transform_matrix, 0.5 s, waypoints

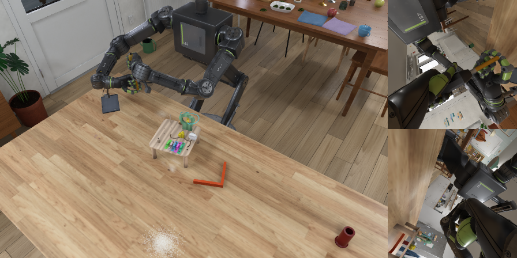R 452 -87 920, 4 99 -11, -100 4 1, 0, tips 18 40 106, 19 53 108, 7 44 69, -10 41 61, -22 40 55. L 463 -145 1058, 19 -94 -30, 98 18 7, 0, tips 65 -96 79, 21 -30 73, 5 -28 61, -11 -27 55, -27 -34 64. Base. Camera 1253 895 1890, -55 -43 -71, -60 80 -2
right matrix: -0.016 -0.999 0.043 0.452 -0.110 0.044 0.993 -0.087 -0.994 0.011 -0.110 0.920; gripper: 0.000; thumb: 0.018 0.040 0.106; index: 0.019 0.053 0.108; middle: 0.007 0.044 0.069; ring: -0.010 0.041 0.061; little: -0.022 0.040 0.055
left matrix: 0.008 0.981 0.194 0.463 0.304 0.182 -0.935 -0.145 -0.953 0.067 -0.296 1.058; gripper: 0.000; thumb: 0.065 -0.096 0.079; index: 0.021 -0.030 0.073; middle: 0.005 -0.028 0.061; ring: -0.011 -0.027 0.055; little: -0.027 -0.034 0.064
base: 0.000 0.000 0.000

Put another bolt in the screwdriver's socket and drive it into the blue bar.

right matrix: -0.016 -0.999 0.043 0.452 -0.110 0.044 0.993 -0.087 -0.994 0.011 -0.111 0.919; thumb: 0.018 0.041 0.106; index: 0.019 0.051 0.107; middle: 0.007 0.044 0.068; ring: -0.010 0.041 0.060; little: -0.021 0.040 0.054
left matrix: 0.005 0.980 0.201 0.463 0.305 0.190 -0.933 -0.145 -0.952 0.065 -0.298 1.058; thumb: 0.064 -0.096 0.080; index: 0.021 -0.030 0.068; middle: 0.005 -0.030 0.060; ring: -0.012 -0.028 0.052; little: -0.027 -0.036 0.063
